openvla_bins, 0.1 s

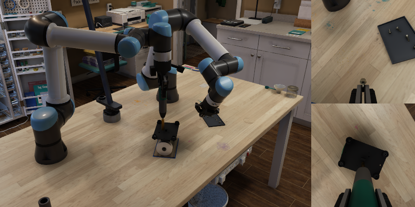R 31 -55 1331, 2 89 45, 18 44 -88, 35. L 239 51 1508, -20 46 87, 97 25 9, 3. Camera 855, -2 -89 -45

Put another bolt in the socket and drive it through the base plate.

128 128 128 128 128 128 75 123 128 120 139 120 124 0
